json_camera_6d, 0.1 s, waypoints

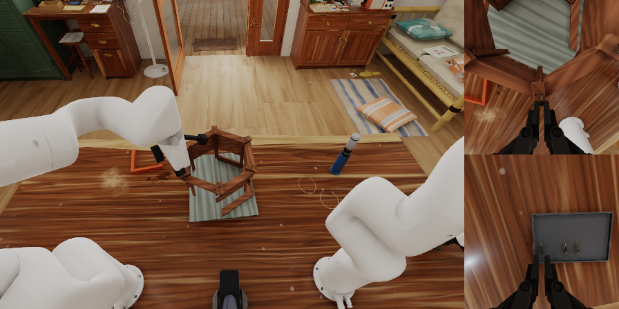R 699 273 737, -20 60 78, 20 -75 63, 8. L -167 44 712, 0 64 77, 53 65 -54, 6. Camera 804, 0 -64 -77
{"right": {"position": [0.699, 0.273, 0.737], "rotation": [-0.959, -0.283, -0.028, 0.203, -0.751, 0.628], "gripper": 0.008}, "left": {"position": [-0.167, 0.044, 0.712], "rotation": [0.846, -0.407, 0.343, 0.533, 0.651, -0.541], "gripper": 0.006}}

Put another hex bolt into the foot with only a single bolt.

{"right": {"position": [0.690, 0.277, 0.744], "rotation": [-0.956, -0.292, -0.017, 0.216, -0.746, 0.630], "gripper": 0.009}, "left": {"position": [-0.166, 0.045, 0.713], "rotation": [0.847, -0.407, 0.343, 0.532, 0.651, -0.541], "gripper": 0.000}}
